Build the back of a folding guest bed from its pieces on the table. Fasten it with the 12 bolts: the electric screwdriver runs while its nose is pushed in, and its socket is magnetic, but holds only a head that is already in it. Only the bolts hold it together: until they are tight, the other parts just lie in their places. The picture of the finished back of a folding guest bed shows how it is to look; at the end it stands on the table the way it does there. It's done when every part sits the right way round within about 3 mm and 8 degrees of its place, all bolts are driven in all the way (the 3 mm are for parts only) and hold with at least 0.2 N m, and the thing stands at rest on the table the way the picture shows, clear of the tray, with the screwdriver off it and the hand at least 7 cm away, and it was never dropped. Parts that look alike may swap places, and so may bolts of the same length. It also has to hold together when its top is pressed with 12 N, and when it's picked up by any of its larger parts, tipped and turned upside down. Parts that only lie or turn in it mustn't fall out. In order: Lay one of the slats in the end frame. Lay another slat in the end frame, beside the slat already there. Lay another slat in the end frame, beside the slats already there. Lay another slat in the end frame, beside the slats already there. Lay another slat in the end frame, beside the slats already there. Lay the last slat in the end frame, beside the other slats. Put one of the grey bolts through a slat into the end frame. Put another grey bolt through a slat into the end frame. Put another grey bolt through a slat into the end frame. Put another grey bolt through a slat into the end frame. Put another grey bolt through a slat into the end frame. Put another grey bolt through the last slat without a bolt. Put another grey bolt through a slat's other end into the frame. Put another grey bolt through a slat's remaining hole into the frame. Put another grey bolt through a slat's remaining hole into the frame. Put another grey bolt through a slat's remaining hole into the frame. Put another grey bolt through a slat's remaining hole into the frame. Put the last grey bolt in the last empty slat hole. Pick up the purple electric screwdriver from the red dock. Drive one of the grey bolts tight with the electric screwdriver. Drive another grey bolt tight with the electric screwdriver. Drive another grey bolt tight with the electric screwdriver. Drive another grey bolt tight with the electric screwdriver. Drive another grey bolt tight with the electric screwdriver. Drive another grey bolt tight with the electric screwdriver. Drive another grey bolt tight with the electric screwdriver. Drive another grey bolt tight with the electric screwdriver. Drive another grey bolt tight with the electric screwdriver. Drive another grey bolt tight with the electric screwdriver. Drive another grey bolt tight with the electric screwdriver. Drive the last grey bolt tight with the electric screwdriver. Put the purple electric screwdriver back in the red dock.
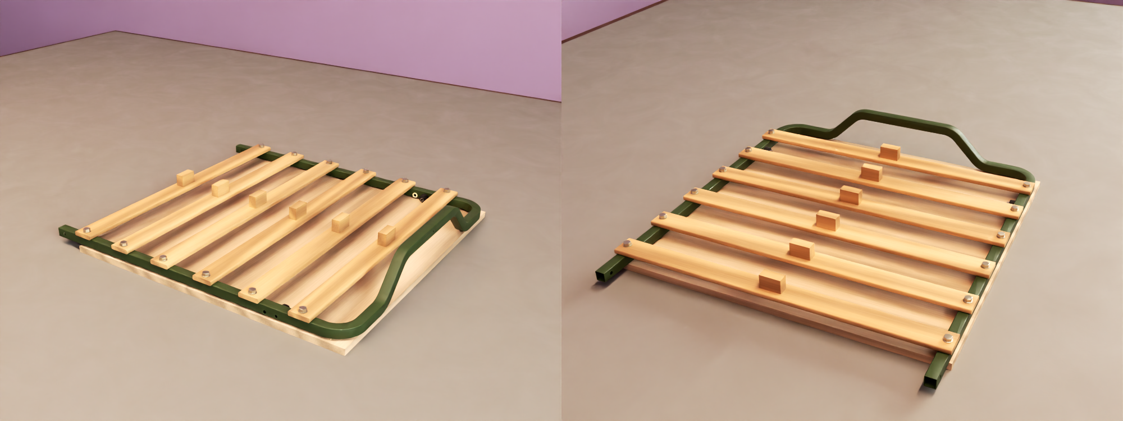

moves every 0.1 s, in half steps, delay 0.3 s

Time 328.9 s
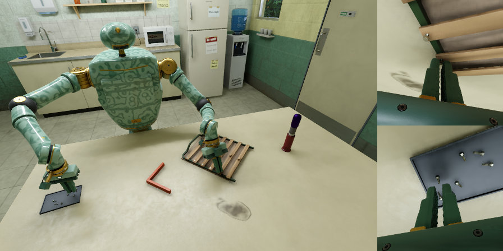C534 R367667377501600500403501475008e319586425 L532666400522587455590500543005e519627497

hold
L500500502
hold
L499500504
